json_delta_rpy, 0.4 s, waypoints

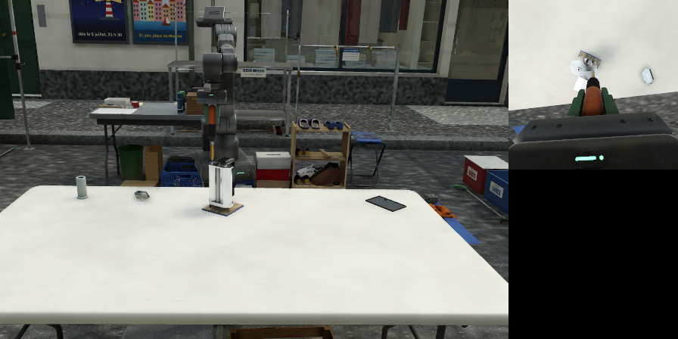R 502 -136 1135, -1 1 -100, -27 -96 0, 30. Base. Camera 2268 -432 1518, -92 25 -31, 25 97 2

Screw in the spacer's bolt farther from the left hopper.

{"arm": {"position": {"x": 0.1, "y": -0.1, "z": 4.4}, "rotation": {"roll": -0.1, "pitch": -0.2, "yaw": 0.0}, "grip": 0.00}, "base": {"forward": 0.1, "left": 0.2, "turn_left": 0.0}}
